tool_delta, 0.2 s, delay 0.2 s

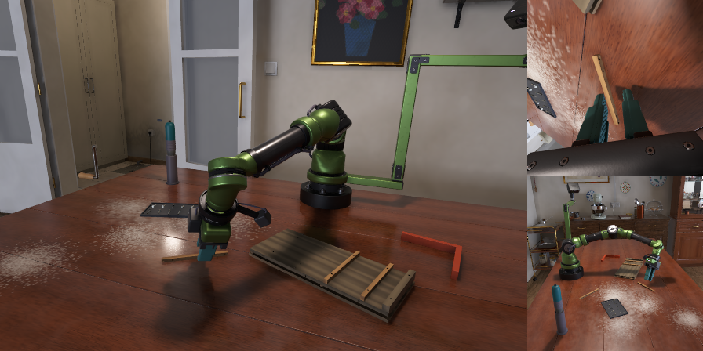R -111 330 592, -26 86 44, 19 50 -85, 23. Camera 371, 1 27 96, 100 -3 0

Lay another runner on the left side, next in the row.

R499497496497501500500
